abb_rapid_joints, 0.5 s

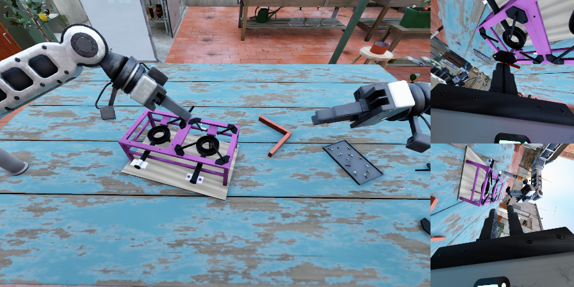R joints 33 74 -36 102 150 -69 -21, 394 -222 218, 2 96 -27, -46 25 85, 20. L joints 70 48 -65 106 106 -66 -9, 436 71 191, 1 -70 -71, 87 36 -35, 2. Torso joints 354. Base. Head 0 50. Camera 117 0 462, 64 0 -76, 0 -100 0
T_ROB_R: MoveAbsJ [33.0,74.4,-36.5,101.8,149.8,-68.8,-21.3], vmax, fine, tool0;
T_ROB_R: g_MoveTo 20.2;
T_ROB_L: MoveAbsJ [69.6,48.4,-65.3,106.0,106.0,-66.5,-9.1], vmax, fine, tool0;
T_ROB_L: g_MoveTo 2.1;
Set_torso [353.7];
Set_base [0.0,0.0,0.0];
Set_head [-0.1,49.9];

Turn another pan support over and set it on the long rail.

T_ROB_R: MoveAbsJ [29.9,91.8,-41.2,103.4,145.4,-72.3,6.3], vmax, fine, tool0;
T_ROB_L: MoveAbsJ [82.2,50.4,-77.5,103.0,91.6,-90.9,-8.2], vmax, fine, tool0;
T_ROB_L: g_MoveTo 0.1;
Set_torso [348.7];
Set_base [-0.1,0.0,0.0];
